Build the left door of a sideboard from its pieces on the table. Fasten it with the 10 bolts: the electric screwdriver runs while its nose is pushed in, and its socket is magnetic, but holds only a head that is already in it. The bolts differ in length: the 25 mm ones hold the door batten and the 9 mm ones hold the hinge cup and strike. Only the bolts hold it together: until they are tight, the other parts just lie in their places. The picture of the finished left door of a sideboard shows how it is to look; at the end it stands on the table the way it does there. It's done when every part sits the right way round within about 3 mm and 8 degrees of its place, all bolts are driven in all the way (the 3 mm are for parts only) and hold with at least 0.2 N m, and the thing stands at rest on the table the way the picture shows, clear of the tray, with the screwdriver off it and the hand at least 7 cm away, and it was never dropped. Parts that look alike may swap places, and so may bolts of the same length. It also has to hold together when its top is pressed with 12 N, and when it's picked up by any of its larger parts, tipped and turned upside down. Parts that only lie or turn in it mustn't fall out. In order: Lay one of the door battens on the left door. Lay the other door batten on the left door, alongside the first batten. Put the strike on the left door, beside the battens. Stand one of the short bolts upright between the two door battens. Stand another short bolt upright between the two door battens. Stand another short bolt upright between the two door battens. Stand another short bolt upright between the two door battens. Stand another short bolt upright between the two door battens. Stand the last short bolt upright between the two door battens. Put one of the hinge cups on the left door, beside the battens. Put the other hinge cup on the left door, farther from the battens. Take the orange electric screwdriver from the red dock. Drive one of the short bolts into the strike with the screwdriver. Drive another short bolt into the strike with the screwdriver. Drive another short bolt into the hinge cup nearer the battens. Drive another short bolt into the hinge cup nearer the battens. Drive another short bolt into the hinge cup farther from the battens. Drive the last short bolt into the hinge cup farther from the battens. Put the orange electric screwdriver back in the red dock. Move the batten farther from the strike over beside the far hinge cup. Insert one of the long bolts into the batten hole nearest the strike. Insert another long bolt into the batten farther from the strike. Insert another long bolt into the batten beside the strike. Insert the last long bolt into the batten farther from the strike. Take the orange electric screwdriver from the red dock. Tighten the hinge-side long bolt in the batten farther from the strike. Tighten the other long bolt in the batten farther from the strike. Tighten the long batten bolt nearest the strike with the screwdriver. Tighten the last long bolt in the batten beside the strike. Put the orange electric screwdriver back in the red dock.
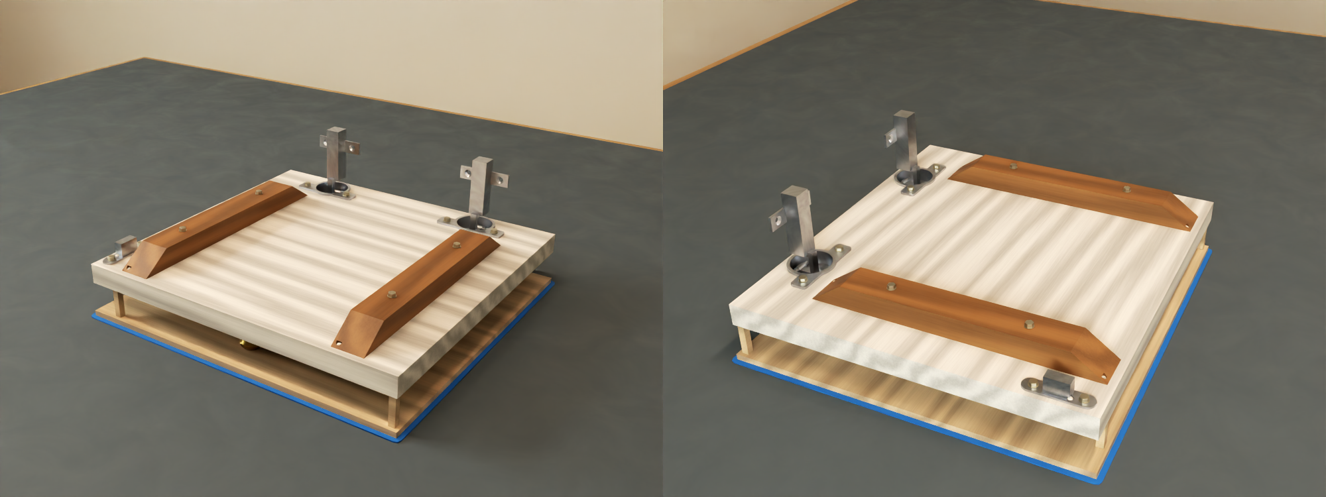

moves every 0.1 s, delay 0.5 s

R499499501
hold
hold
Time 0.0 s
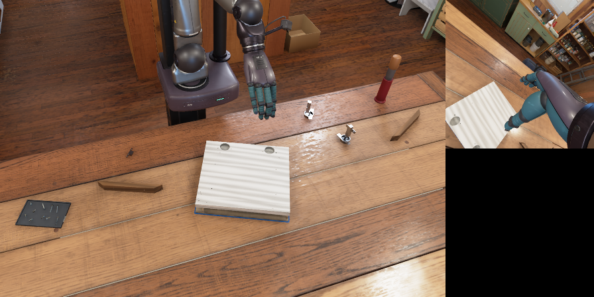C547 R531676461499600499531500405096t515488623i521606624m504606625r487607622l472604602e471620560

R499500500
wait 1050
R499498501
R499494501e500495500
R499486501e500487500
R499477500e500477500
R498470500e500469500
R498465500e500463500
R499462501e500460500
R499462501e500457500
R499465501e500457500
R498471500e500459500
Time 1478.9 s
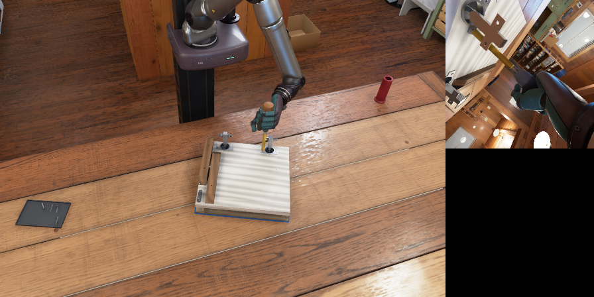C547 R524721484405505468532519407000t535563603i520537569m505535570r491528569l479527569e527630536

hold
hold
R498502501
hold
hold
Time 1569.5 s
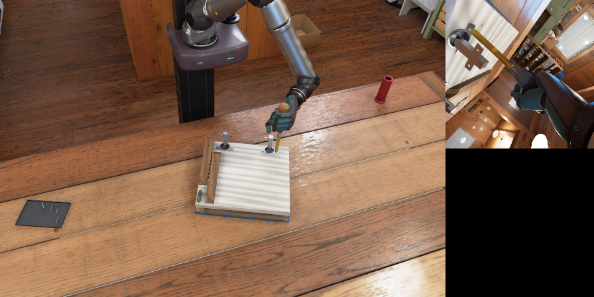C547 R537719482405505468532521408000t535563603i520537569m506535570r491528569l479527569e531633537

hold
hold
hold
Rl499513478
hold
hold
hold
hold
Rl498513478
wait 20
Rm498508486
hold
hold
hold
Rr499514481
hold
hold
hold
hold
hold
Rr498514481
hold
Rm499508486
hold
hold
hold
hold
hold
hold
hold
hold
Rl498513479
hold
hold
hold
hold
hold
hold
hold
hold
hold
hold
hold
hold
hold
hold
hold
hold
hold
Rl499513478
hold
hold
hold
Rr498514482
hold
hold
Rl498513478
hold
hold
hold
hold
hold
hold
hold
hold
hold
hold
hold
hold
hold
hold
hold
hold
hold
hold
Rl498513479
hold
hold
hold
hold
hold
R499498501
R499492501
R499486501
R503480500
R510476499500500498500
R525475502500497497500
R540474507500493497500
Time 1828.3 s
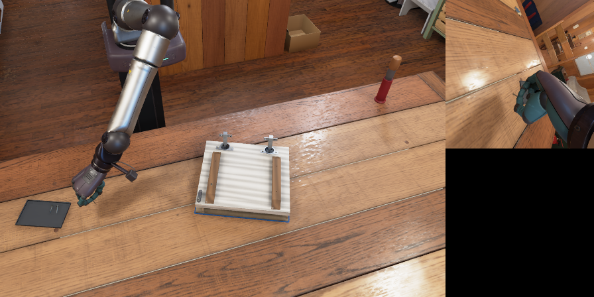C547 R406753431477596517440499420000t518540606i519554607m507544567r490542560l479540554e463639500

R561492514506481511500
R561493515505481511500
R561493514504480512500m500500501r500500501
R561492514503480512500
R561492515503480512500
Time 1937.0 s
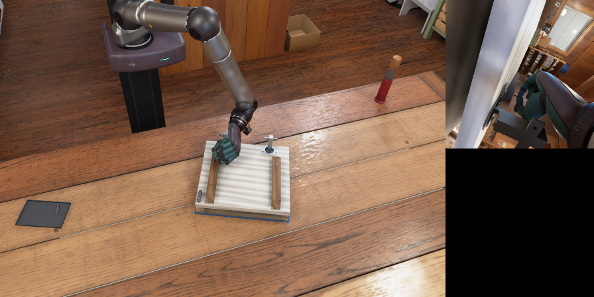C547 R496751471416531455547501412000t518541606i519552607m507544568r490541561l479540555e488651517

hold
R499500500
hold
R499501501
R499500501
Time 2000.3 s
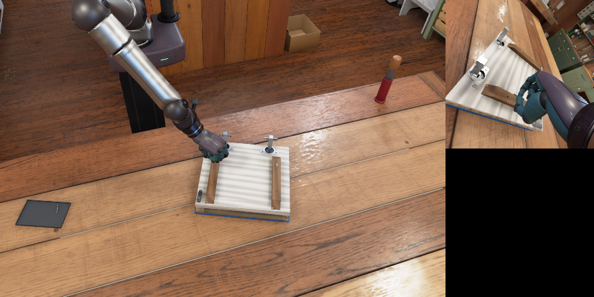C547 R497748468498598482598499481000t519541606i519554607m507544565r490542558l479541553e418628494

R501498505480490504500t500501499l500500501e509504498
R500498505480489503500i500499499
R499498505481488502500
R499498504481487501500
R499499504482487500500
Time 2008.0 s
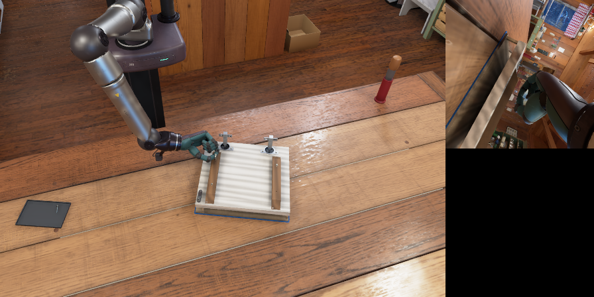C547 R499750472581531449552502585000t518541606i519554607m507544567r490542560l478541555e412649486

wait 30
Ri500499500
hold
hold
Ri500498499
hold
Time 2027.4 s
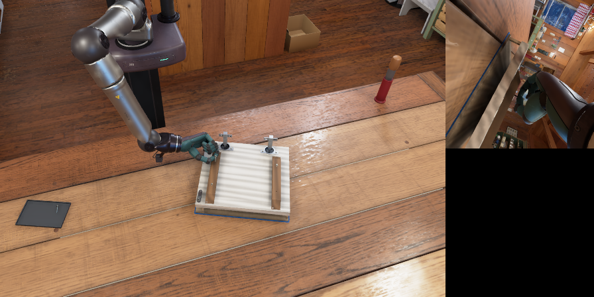C547 R499751472581531449552502585000t518541606i519553607m507544567r490542560l478541555e412650485

R500499501
hold
hold
R500500501
hold
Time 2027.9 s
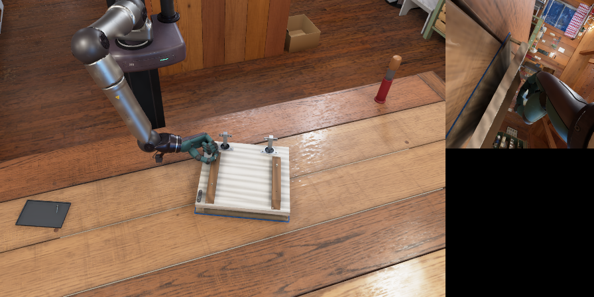C547 R499752472581531449552502585000t518541606i519553607m507544567r490542560l478541555e412650485

hold
hold
hold
hold
hold
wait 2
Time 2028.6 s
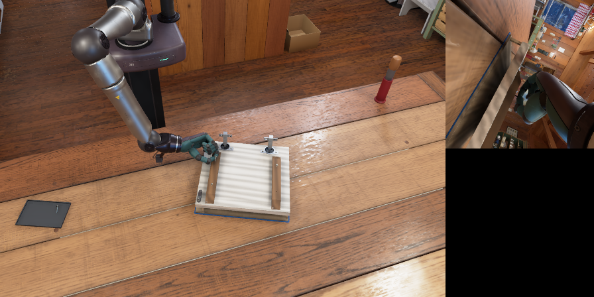C547 R499752472581531449552502585000t518541606i519553607m507544567r490542560l478541555e412651485

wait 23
R500500501
R500501501
hold
R499501501
Rm499500501
hold
R499500501
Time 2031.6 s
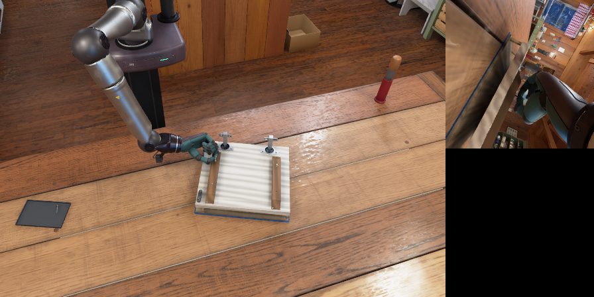C547 R499752472581531449552502585000t518541606i519553607m507544567r490542560l478541555e412651485

hold
hold
hold
hold
hold
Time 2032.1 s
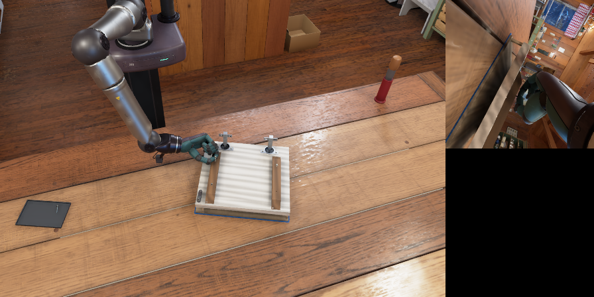C547 R499752472581531449552502585000t518541606i519553607m506544568r490542560l478541555e412651485

hold
hold
hold
hold
hold
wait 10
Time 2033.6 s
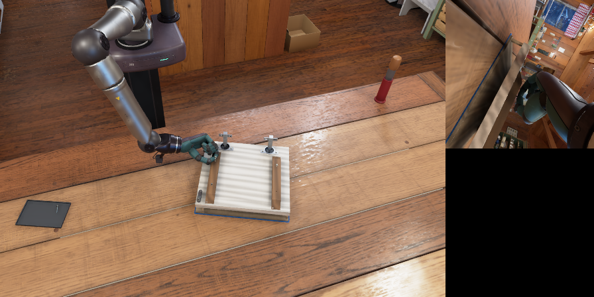C547 R499752472581531449552502585000t518541606i519553607m506544568r490542560l478541555e412651485

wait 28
Rt500501500i500499500
Rt500501500i500499500
Rt500498500i500502500
Rt500497500i500503500
hold
Rt500498500i500503500m500500503r500499502l500499502
Rt500498500m500500504r500499504l500499503
Rm500500504r500499504l500499504
Rt500495500i499504500m500500503r500500504
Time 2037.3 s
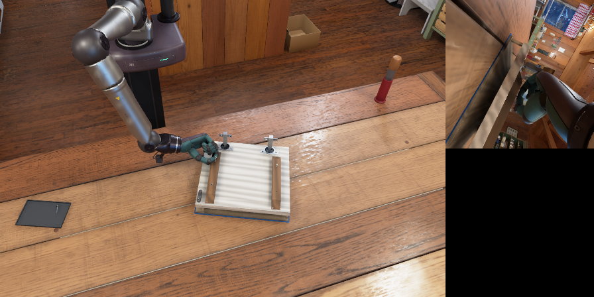C547 R499752472581531449552502585000t518539606i519555608m506544568r490542560l478541555e412651485

hold
hold
Rm500500501
Ri500501500
R499499501
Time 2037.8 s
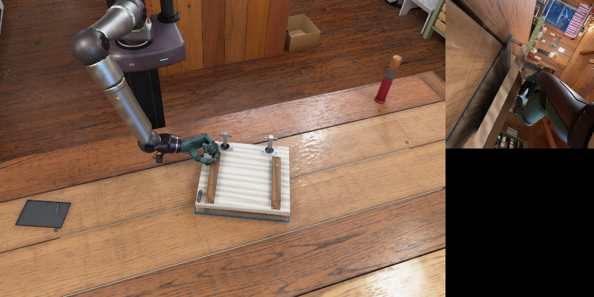C547 R499752472581531449552502585000t518536606i519558608m506544573r490540564l478539559e412651485

R498498502
R495495503
R493491505
R490488507
R490487507
hold
R497496503
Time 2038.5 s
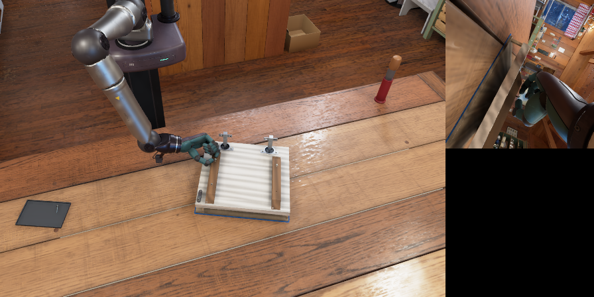C547 R499752472581531449552502585005t518533606i518562608m506544574r490541566l478539559e412651485

hold
hold
hold
hold
hold
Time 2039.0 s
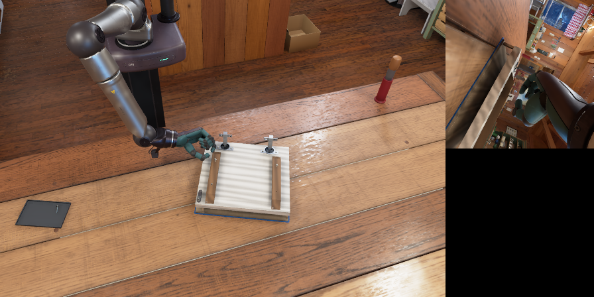C547 R495748474581531449552502585005t518533606i518562608m506544574r490541566l478539559e410646487

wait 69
R500497500
R500489500
R500479500
R499470500
R499466500
R500468500
R500475500e497480510
R500485500
hold
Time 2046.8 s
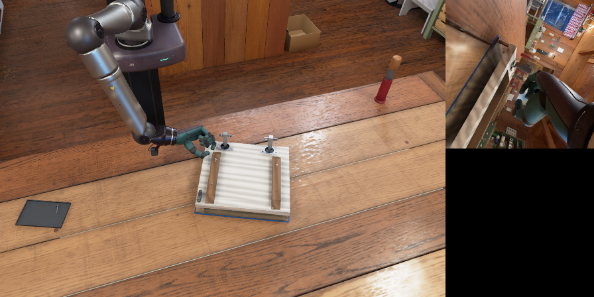C547 R495741474581531450552503585005t518533606i518562608m506544574r490541566l478539559e409641489

hold
hold
hold
hold
hold
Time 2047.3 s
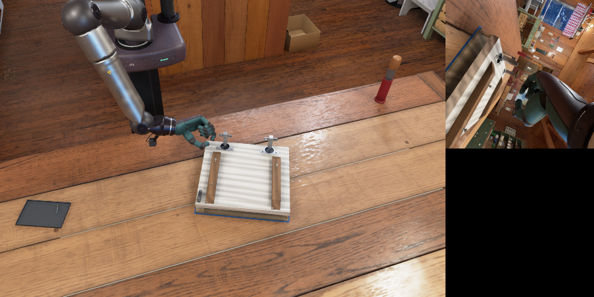C547 R495733474581531449552503585005t518533606i518562608m506544574r490541566l478539559e409633492

hold
B500502500
B500512500
B500526500
B500541500
B500551500
B501558500
R500499501 B501559500
B500555499
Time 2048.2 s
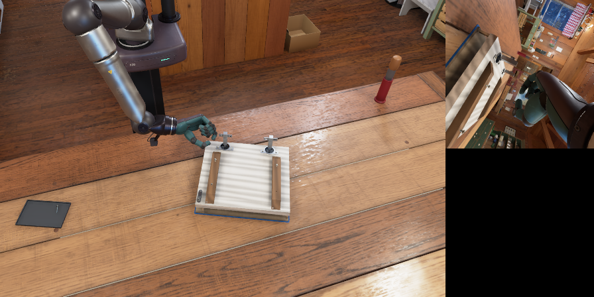C547 R502733476581531450552502585005t518533606i518562608m506544574r490541566l478539559e413633494

B500547499
B500535500
B500521500
hold
hold
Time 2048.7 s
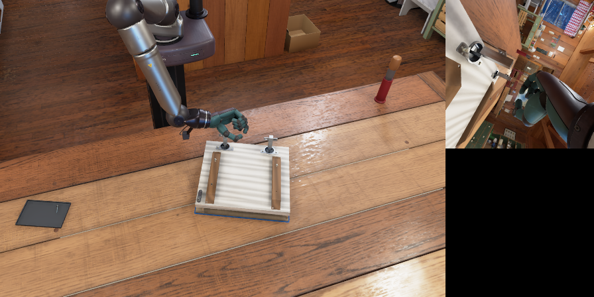C547 R531733485581531449553503585005t518533606i518562608m506544574r490541566l478539559e441633503

hold
hold
hold
hold
hold
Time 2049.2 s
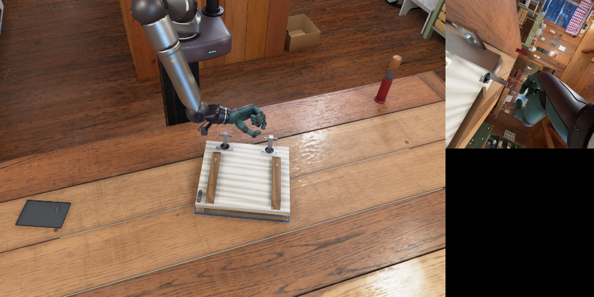C547 R537733487581531449553502585005t518533606i518562608m506544574r490541566l478539559e451633506

hold
hold
hold
hold
hold
hold
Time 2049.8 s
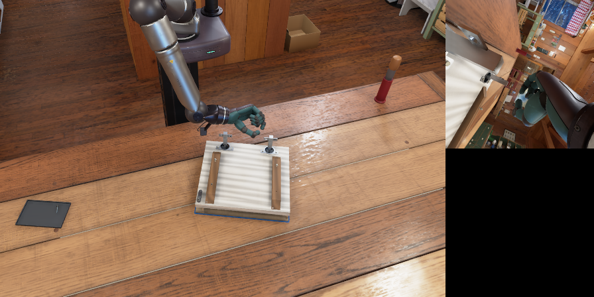C547 R538733487581531449553502585005t518533606i518562608m506544574r490541566l478539559e451633506

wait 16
R498494499
R496486495
R489481488502503502500
R479481481506508505500
R471485477509512507500
R467491477511515509500
R467496480512517509500
R467498483513518509500
R468499485513519508500
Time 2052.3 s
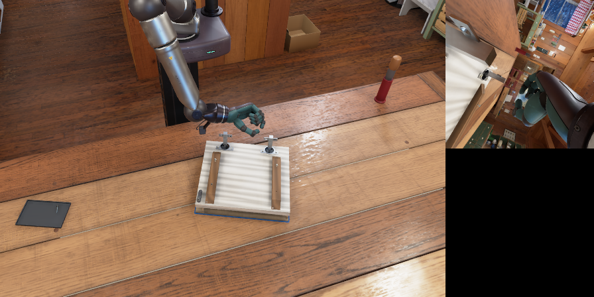C547 R535728483578534448555502583005t518533606i518562608m506544574r490541566l478539559e450627509

R468499485512519508500i500499500
R468499486512519508500
R468500487512519507500
R468501488512520506500
R468502487512520505500e497491510
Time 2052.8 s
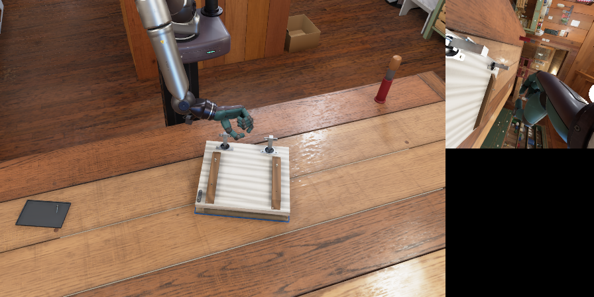C547 R521727475560552439572497569005t518533606i518562608m506544574r490541566l478539559e449617516

R468503487512520505500
R469502487511520505500t500501500
R470502488511521504500
R470503488510521504500
R469504488510522503500
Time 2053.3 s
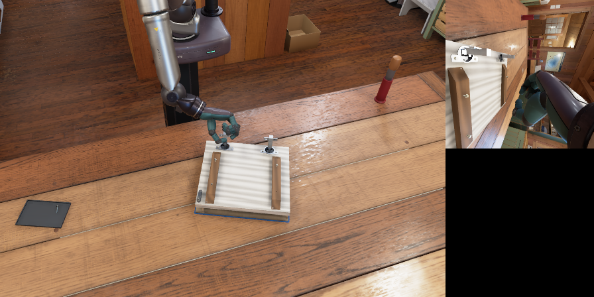C547 R505728467533570437591495542005t518533606i518561608m506544574r490541566l478539559e449611521

R469504488510522503500
R469505489509522502500
R470505489509522502500
R470505489508522501500
R470505488508522501500
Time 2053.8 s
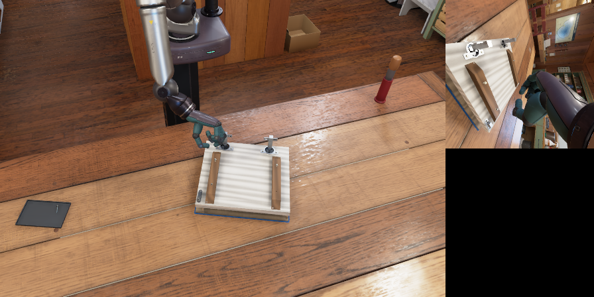C547 R492730462511581442599496514004t518533606i518561608m506544574r490541566l478539559e450609524

R470505488508522501500
R469505488508522501500
R469504488507523500500
R468504489506523500500
R468504489506523500500
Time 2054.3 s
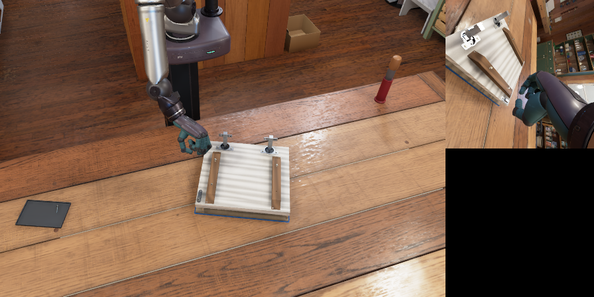C547 R478733457491588454598499481004t518534606i518561608m506544574r490541566l478539559e450608525

R467505490506523500500e494504496
R468505489505523499500
R468505490504523499500
R468505489504523499500
R468505490504523499500
